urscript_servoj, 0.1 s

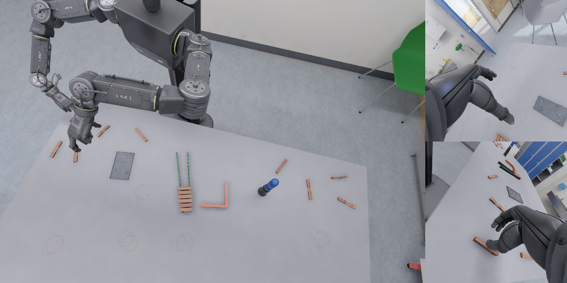R joints 74 63 -112 78 -42 50 80, 451 -339 74, 0 0 -100, 8 100 0, 27, tips 12 20 104, 20 59 105, 5 59 105, -8 33 55, -18 33 50. L joints 112 35 -93 99 76 -81 65, 569 103 445, 0 0 -100, -100 0 0, 81, tips 13 11 103, 20 -89 104, 5 -89 105, -8 -34 55, -18 -33 50. Torso joints 781. Base. Camera 630 590 1137, -36 -17 -92, -53 85 5
servoj([1.2958, 1.1069, -1.9609, 1.3651, -0.7336, 0.8641, 1.3881]) # right
rq_move(171) # right
set_thumb([0.012, 0.020, 0.104]) # right
set_index([0.020, 0.059, 0.105]) # right
set_middle([0.005, 0.059, 0.105]) # right
set_ring([-0.008, 0.033, 0.055]) # right
set_little([-0.018, 0.033, 0.050]) # right
servoj([1.9477, 0.6182, -1.6173, 1.7240, 1.3195, -1.4070, 1.1310]) # left
rq_move(0) # left
set_thumb([0.013, 0.011, 0.103]) # left
set_index([0.020, -0.089, 0.104]) # left
set_middle([0.005, -0.089, 0.105]) # left
set_ring([-0.008, -0.034, 0.055]) # left
set_little([-0.018, -0.033, 0.050]) # left
set_torso([0.781])
set_base([0.000, 0.000, 0.0000])

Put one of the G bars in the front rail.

servoj([1.2016, 1.0582, -1.9364, 1.2725, -0.6797, 0.8424, 1.3032]) # right
set_middle([0.006, 0.059, 0.105]) # right
set_ring([-0.009, 0.033, 0.055]) # right
set_thumb([0.013, 0.010, 0.103]) # left
set_base([0.000, 0.000, -0.0001])
